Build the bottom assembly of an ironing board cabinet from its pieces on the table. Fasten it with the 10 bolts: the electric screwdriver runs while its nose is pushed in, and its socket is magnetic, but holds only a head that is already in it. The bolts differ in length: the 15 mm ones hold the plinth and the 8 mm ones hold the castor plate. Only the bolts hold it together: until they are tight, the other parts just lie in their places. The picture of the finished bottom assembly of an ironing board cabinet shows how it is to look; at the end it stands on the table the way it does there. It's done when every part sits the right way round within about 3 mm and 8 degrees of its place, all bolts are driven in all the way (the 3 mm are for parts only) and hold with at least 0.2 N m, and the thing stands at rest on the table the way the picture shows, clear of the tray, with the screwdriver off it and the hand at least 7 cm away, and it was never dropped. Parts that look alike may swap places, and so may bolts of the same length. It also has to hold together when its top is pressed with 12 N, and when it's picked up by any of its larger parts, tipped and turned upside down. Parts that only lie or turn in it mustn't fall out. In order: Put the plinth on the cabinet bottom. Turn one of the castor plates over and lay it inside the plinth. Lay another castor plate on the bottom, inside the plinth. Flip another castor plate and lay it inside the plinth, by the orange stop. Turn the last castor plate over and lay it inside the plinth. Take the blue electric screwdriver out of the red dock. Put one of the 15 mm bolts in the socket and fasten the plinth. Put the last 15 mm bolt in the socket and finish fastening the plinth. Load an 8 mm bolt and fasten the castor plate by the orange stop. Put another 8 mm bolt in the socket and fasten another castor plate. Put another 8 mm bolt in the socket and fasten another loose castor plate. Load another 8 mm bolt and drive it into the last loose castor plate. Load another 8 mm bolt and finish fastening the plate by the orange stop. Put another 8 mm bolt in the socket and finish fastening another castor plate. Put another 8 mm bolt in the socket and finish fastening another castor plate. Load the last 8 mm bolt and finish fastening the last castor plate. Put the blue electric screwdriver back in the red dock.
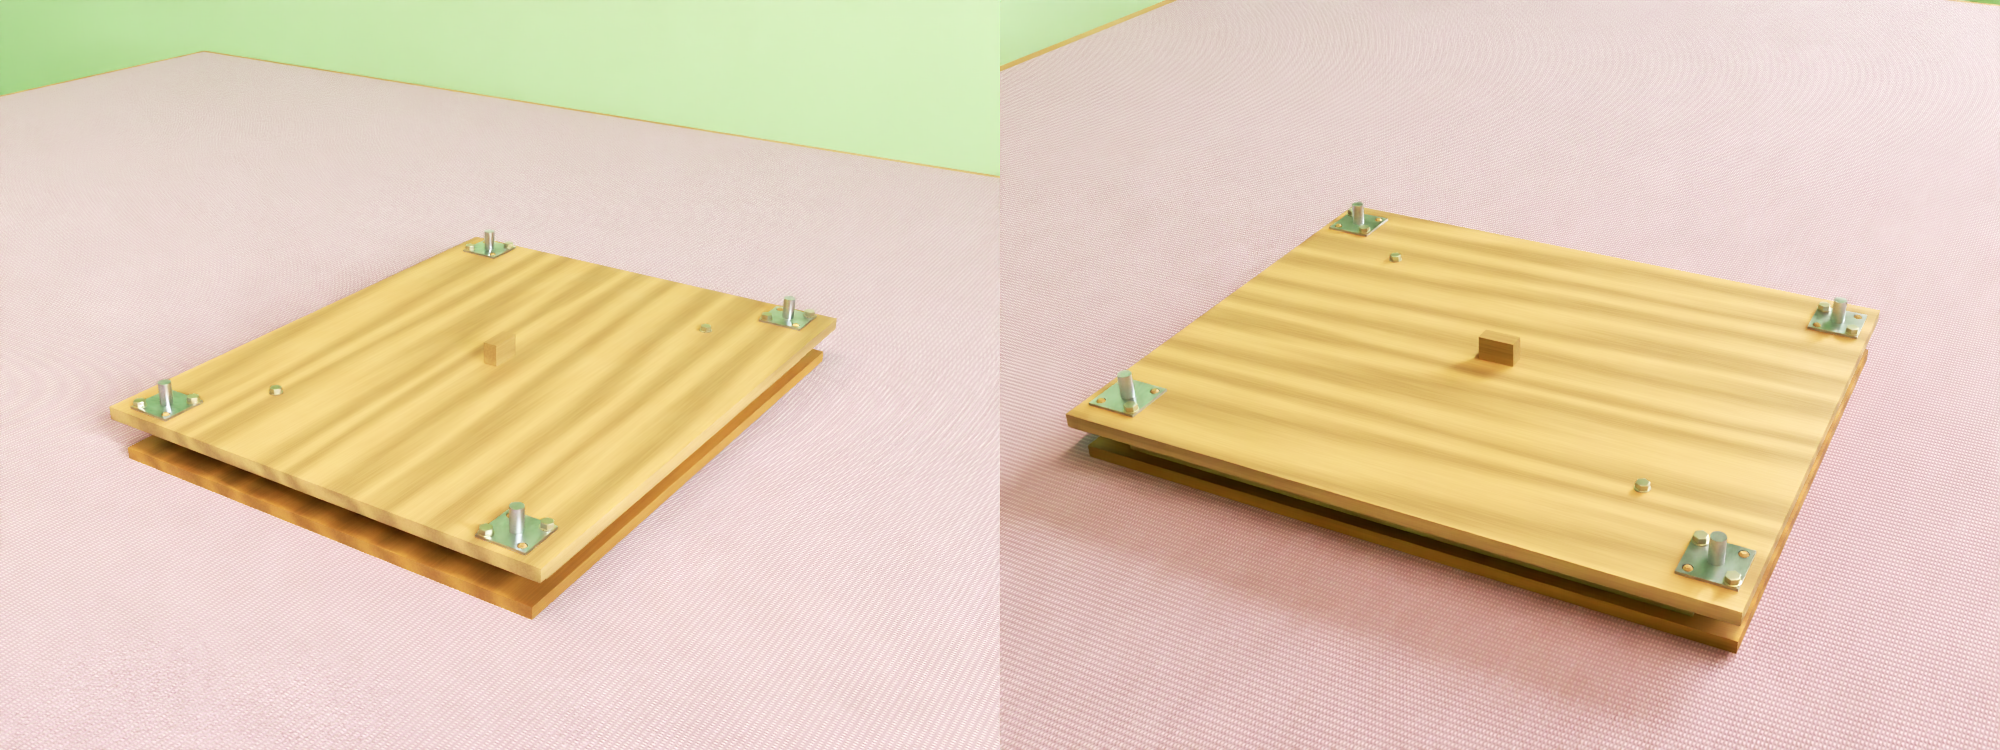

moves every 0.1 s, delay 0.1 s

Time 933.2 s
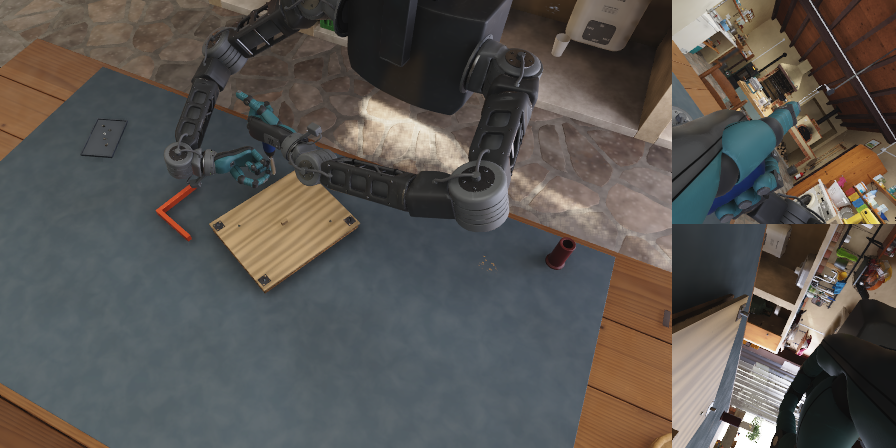C557 R454762452580521444558495581000t517540606i519551607m507543567r490542560e422733542 L456707470489494599599503511000t565404579i522466569m505465571r489468569e561686386

R494501510503501504500 L495502490498495500500
R489502520505502508500i500499500 L491505481497490500500
R483501531508503512500t501500500i500501500m499500502r500499502 L486508470496485500500
R479501539510504515500t500498501i499505501m499499504r500499505 L484511463495483500500
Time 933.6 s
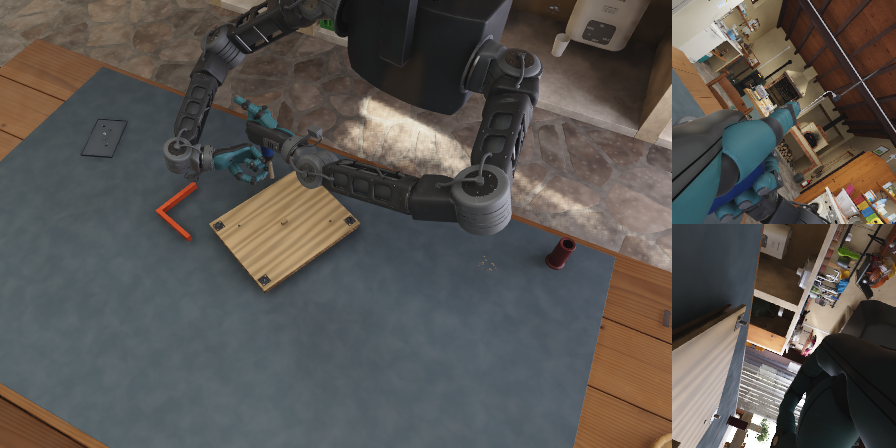C557 R452762456578528444560495580000t517540606i519551607m507543567r490542560e420730546 L454708466482495598598504518000t565404579i522466569m505465571r489468569e563689385

R477501543510503516500t500497501i499506501m500498504r500499505 L484512458496482499500
R477501544510502516500t500496501i499505501m500499503r500499504 L485512456497482499500
R478501544511501516500m500500502r500500502 L486513455498483499500
R479501545511500516500t500498500i500502500 L487512455499484499500
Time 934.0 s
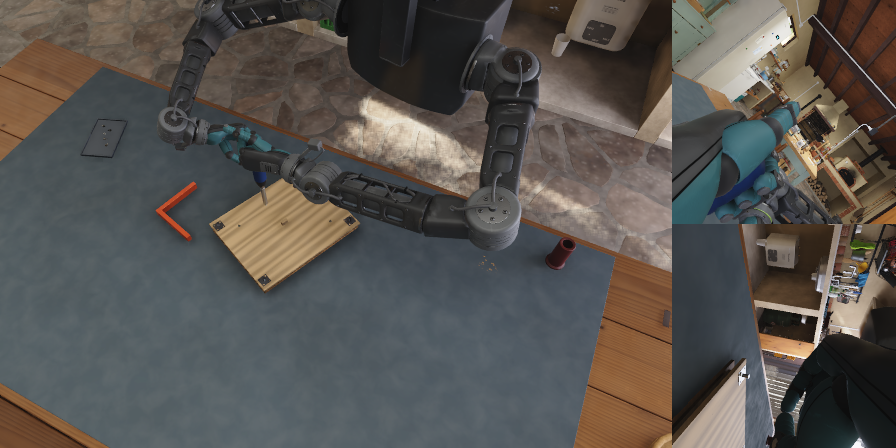C557 R442764473566552446564498577000t518538607i519556608m506542572r490540565e417715561 L446713449458500591591504542000t565404579i522466569m505465571r489468569e572705384

R479501545510500515500m500501501 L488512453500484500500
R479501545510499514500t500499500i500502500m500501501 L491512452500484500500
R479501546510499513500t500499500m500501501 L493512452501484501500
R480500546510498513500t500498500i500502500m500501501 L495512452501484502500
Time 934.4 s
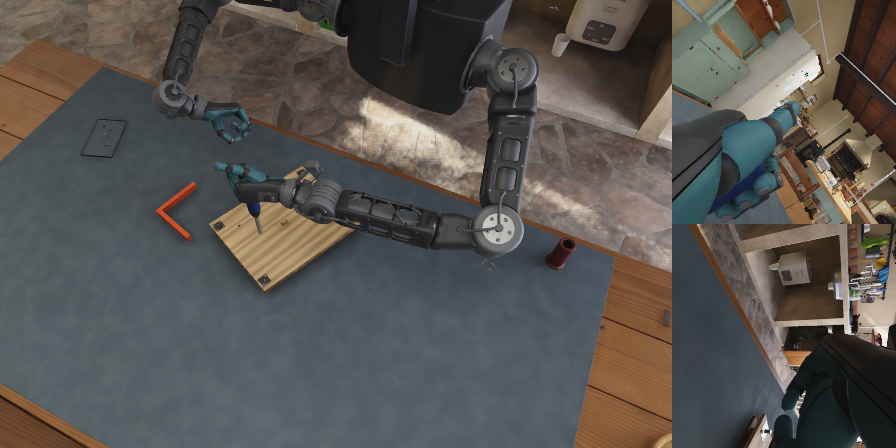C557 R433765492552572455565501576000t518536607i519558608m506543573r490540566e417698572 L441718430439501579579504561000t565404579i522466569m505465571r489468569e578724390

R480499546510498513500 L496513453502484502500
R480499545510498512500 L497514457502485502500
R480498544510498512500 L497515467501488502500
R480498545510497512500 L498516480500492502500
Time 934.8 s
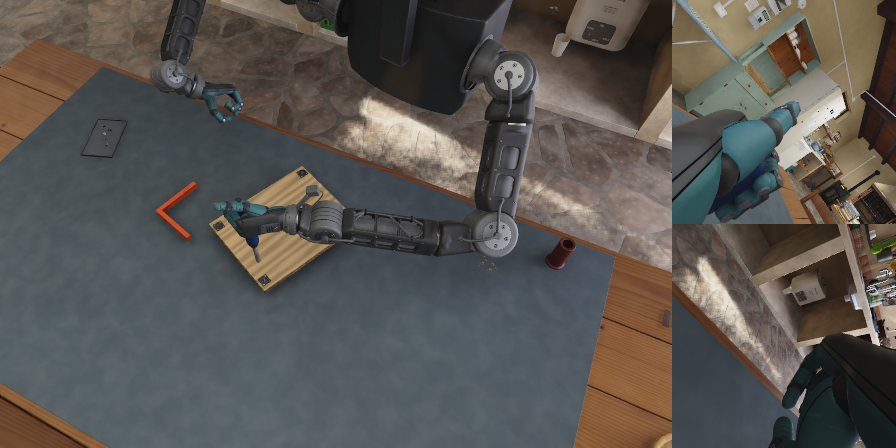C557 R424765512539586467563502578003t517534606i519560608m506544574r490540566e421680578 L439724410423497564564504577000t565404579i522465569m505465571r489468569e580740400

R480497545510497512500 L498514491500496501500
R480496546510498511500 L499510498
R480495545510498511500 L499504501
R481495545509498511500
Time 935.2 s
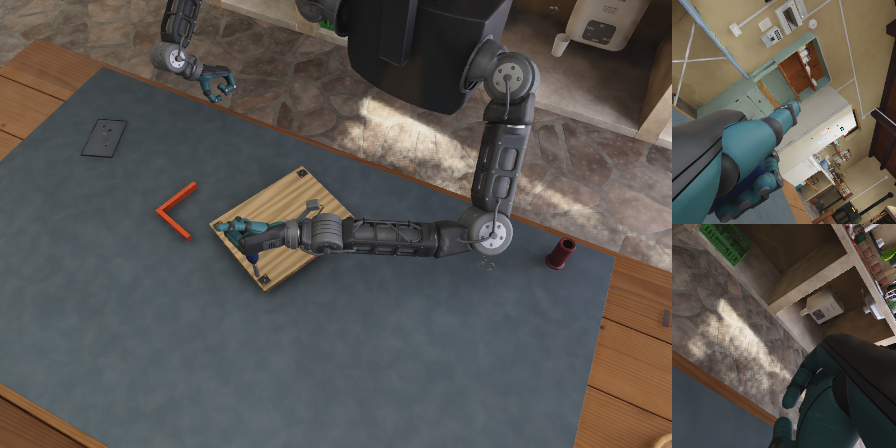C557 R416765532524595481560501580003t517534606i519560608m506544574r490540566e425665581 L438730404419495558558505581000t565404579i522465569m505465571r489468569e580744405

R481495545509498511500e514475503
R482494544508498511500 L500500500500500499500
R485495539507498510500 L500500500
R488496531506498508500
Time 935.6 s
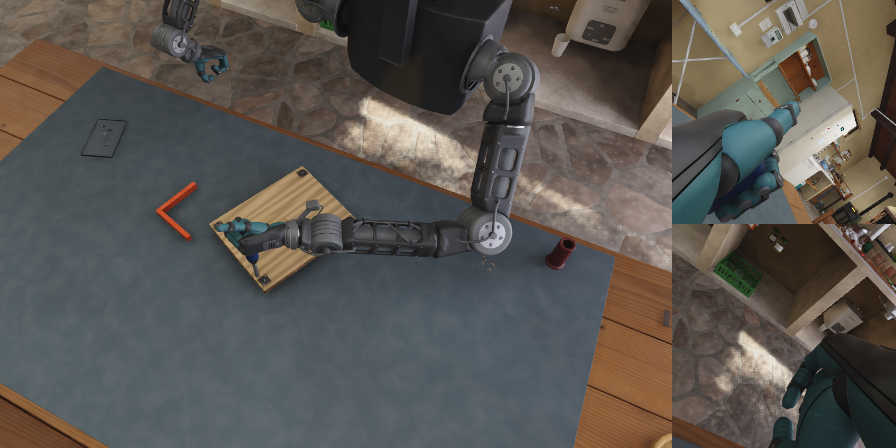C557 R407763551509599494558500582003t518534606i519560608m506544574r490540566e431654582 L438730404419495558558505581000t565404579i522465569m505465571r489468569e580745405

R492498521504499505500
R495498512502499503500
hold
R499500501501500501500
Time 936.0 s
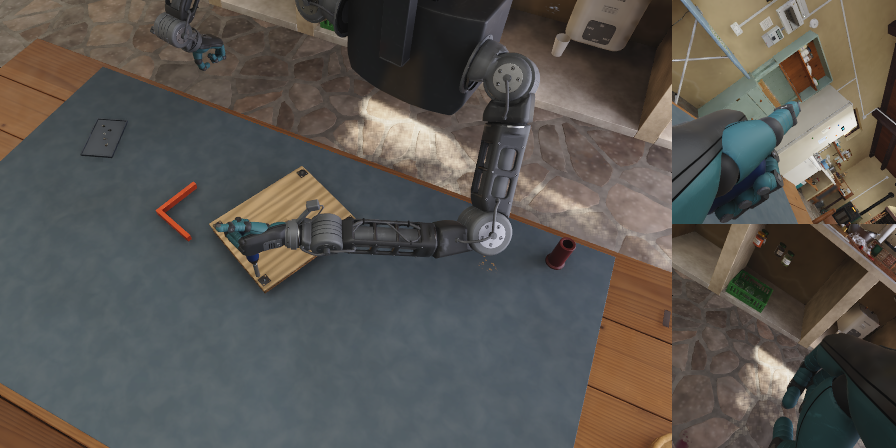C557 R403762561501600499556500583003t518534606i519560608m506544574r490540566e434649582 L438730404419495558558504581000t565404579i522465569m505465571r489468569e580745405

hold
hold
hold
hold
hold
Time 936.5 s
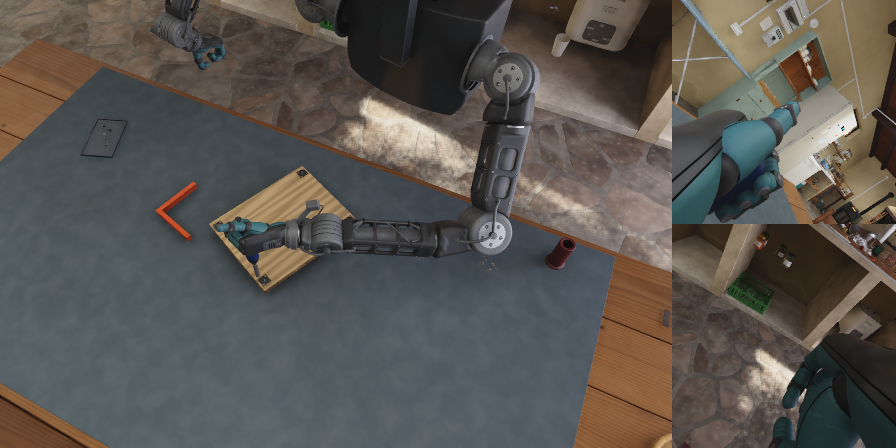C557 R403762561500600500556500583003t518534606i519560608m506544574r490540566e434649581 L438730404419495558558504581000t565404579i522465569m505465571r489468569e580745405

hold
hold
hold
hold
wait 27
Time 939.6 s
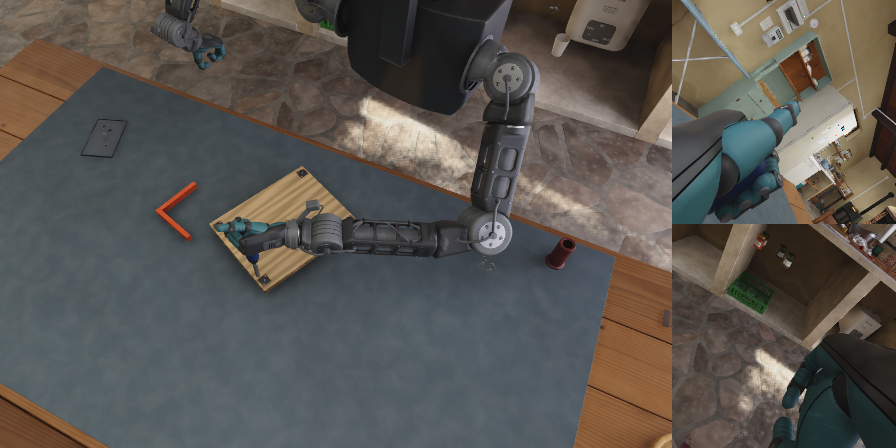C557 R403762561500600500556500583003t518534606i519560608m506544574r490540566e434649581 L438730404419495558558504581000t565404579i522465569m505465571r489468569e580745405

hold
hold
hold
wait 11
L500500499
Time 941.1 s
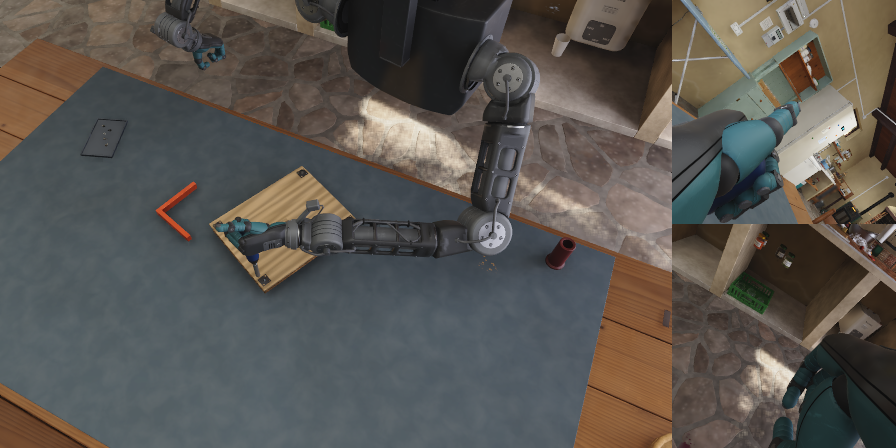C557 R403762561500600500556500583003t518534606i519560608m506544574r490540566e434649581 L438730404419495558558504581000t565404579i522465569m505465571r489468569e580745405

L500503499
L500505499
L500505499
L499503498
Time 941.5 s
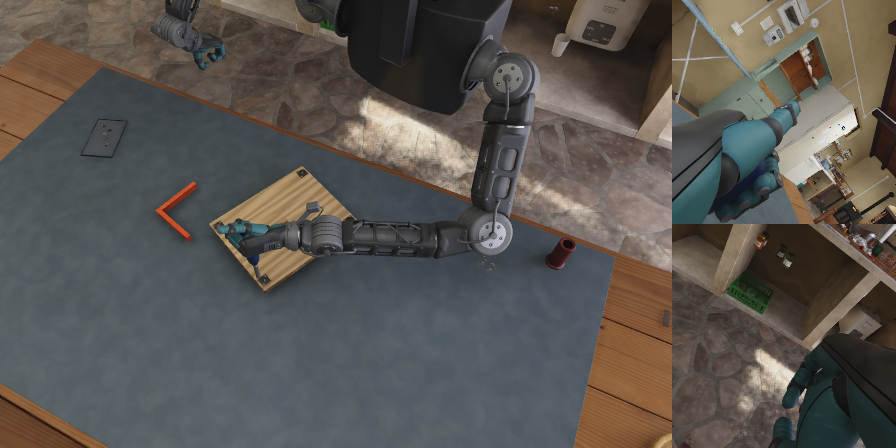C557 R403762561500600500556500583003t518534606i519560608m506544574r490540566e434649581 L438732404419495558558504581000t565404579i522465569m505465571r489468569e580745405

hold
L500500500
hold
L500500500
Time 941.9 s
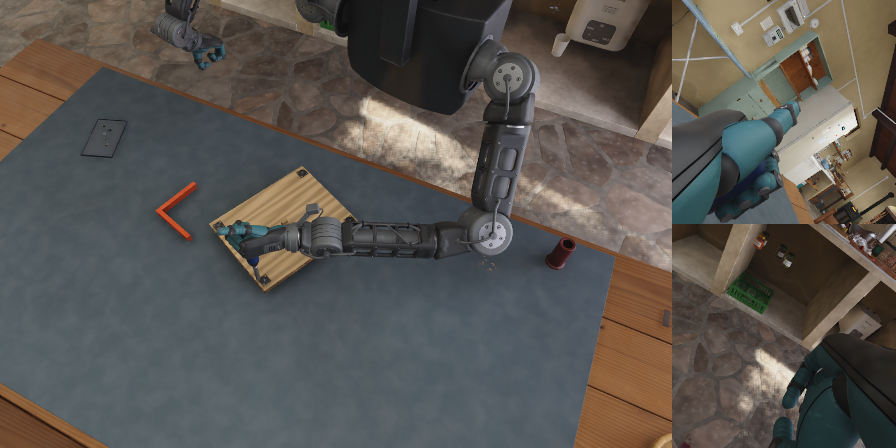C557 R403762561500600500556500583003t518534606i519560608m506544574r490540566e434649581 L438733404419495558558504581000t565404579i522465569m505465571r489468569e580744404

hold
hold
L500500500
hold
L500501500
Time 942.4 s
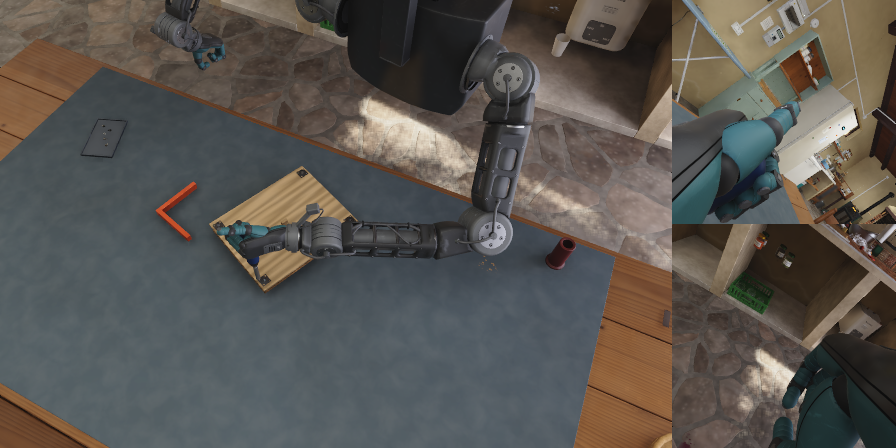C557 R403762561500600500556500583003t518534606i519560608m506544574r490540566e434649581 L438733404419495558558504581000t565404579i522465569m505465571r489468569e580744404

hold
hold
L500500500
L500501500
hold
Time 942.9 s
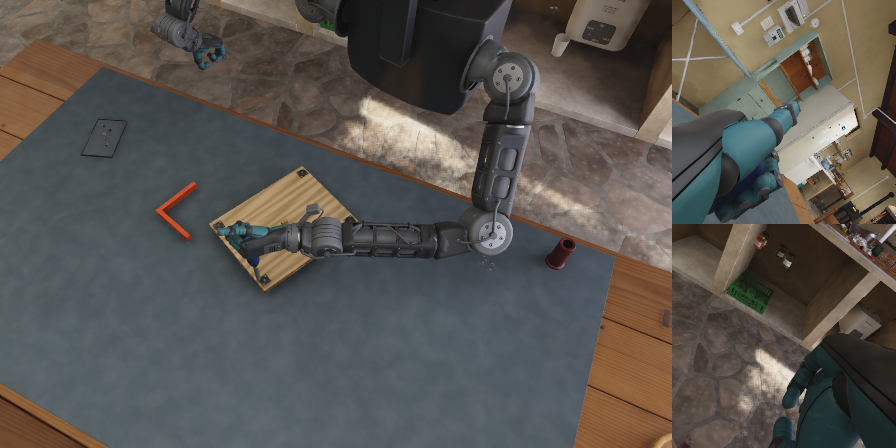C557 R403762561500600500556500583003t518534606i519560608m506544574r490540566e434649581 L438733404419495558558504581000t565404579i522465569m505465571r489468569e580744405

hold
L499500499
hold
L500500500
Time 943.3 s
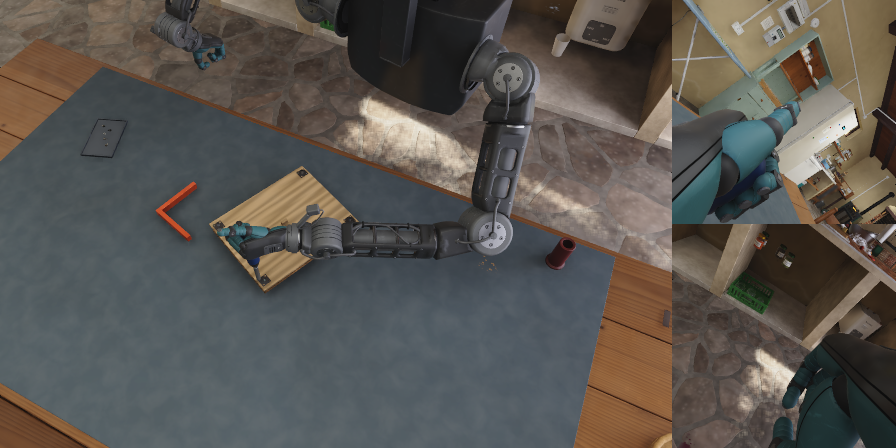C557 R403762561500600500556500583003t518534606i519560608m506544574r490540566e434649581 L438734404419495558558504581000t565404579i522465569m505465571r489468569e580744405

L500500500
hold
hold
hold
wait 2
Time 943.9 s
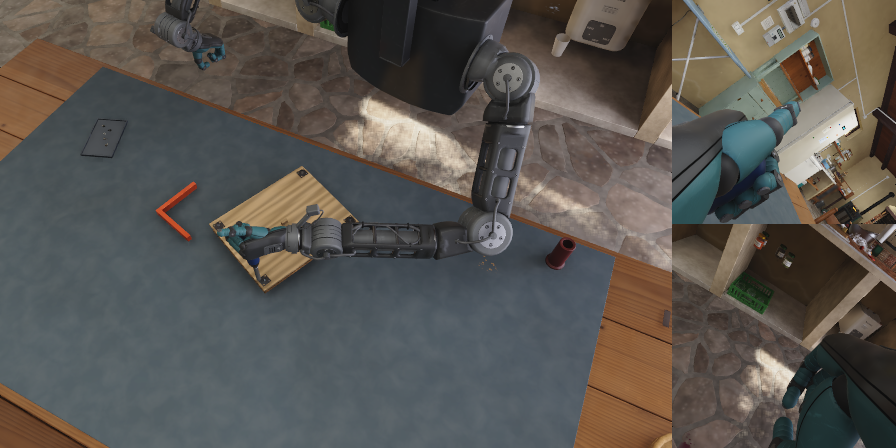C557 R403762561500600500556500583003t518534606i519560608m506544574r490540566e434649581 L438734404419495558558504581000t565404579i522465569m505465571r489468569e580744405

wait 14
L500500500
L500503500
L500506500
L499507500
L499508501r499499496
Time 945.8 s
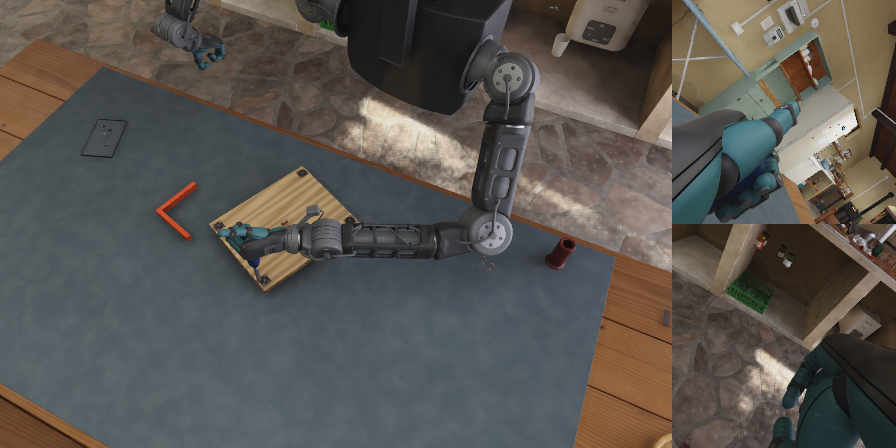C557 R403762561500600500556500583003t518534606i519560608m506544574r490540566e434649581 L438735404419495558558505581000t565404579i522465569m505465571r489468569e580744405

L500507502
L501507501
Lr500499495
L501506501
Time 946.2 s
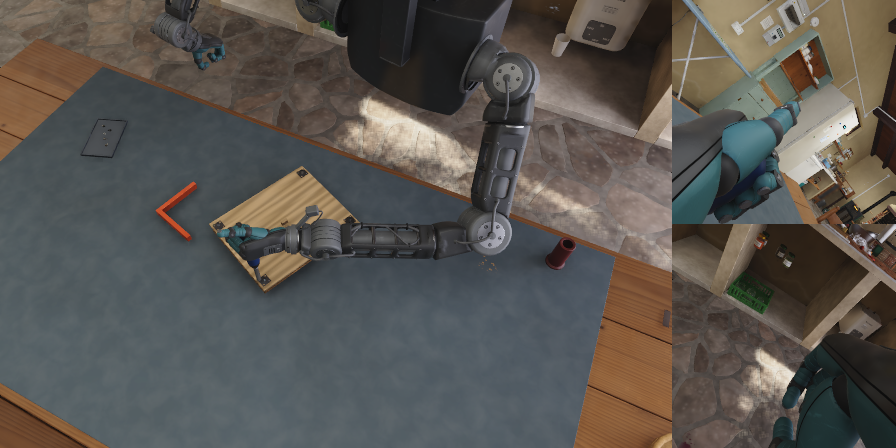C557 R403762561500600500556500583003t518534606i519560608m506544574r490540566e434649581 L437736404419496558558505581000t565404579i522465569m505465571r489468568e580745405

L501507501
hold
L501506501
L501506501
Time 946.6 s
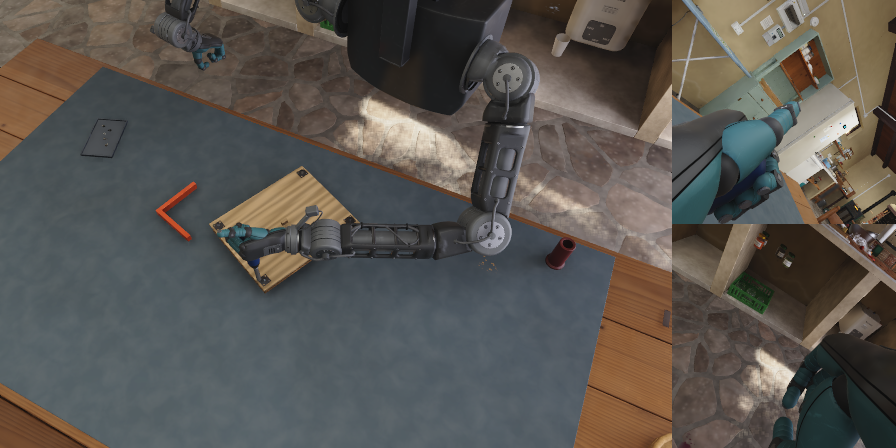C557 R403762561500600500556500583003t518534606i519560608m506544574r490540566e434649581 L437736404419497558558505581000t565404579i522466569m505466571r489468568e580745405

L501507500
hold
L502507499
Li500499495
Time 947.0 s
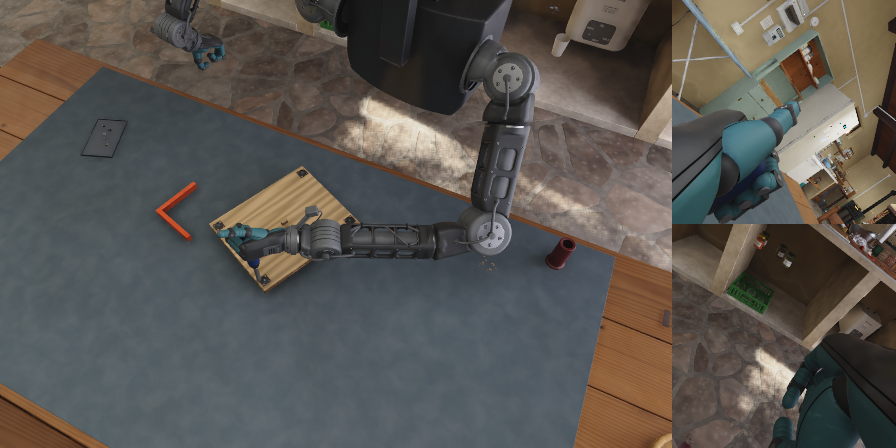C557 R403762561500600500556500583003t518534606i519560608m506544574r490540566e434649581 L437736404419497558558505581000t565404579i522466569m505466571r489468568e580745405

hold
hold
L501507501m500497494
hold
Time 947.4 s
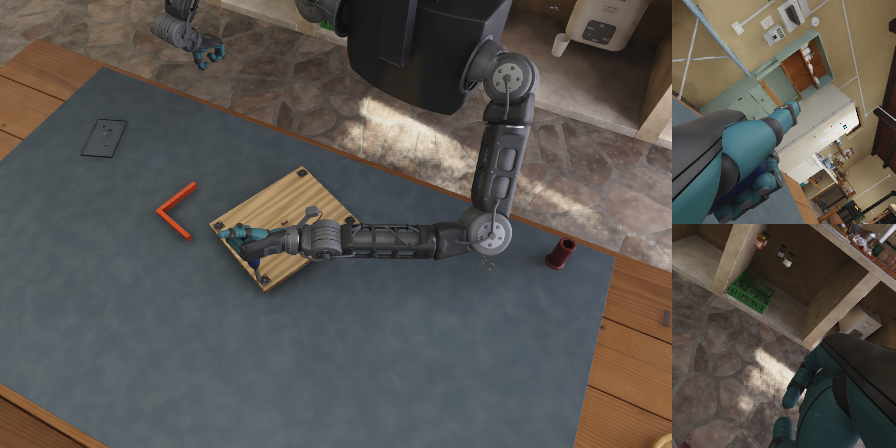C557 R403762561500600500556500583003t518534606i519560608m506544574r490540566e434649581 L437736404419497558558505581000t565404579i522466569m505466571r489469568e580745405

L501507501
hold
hold
L501508501
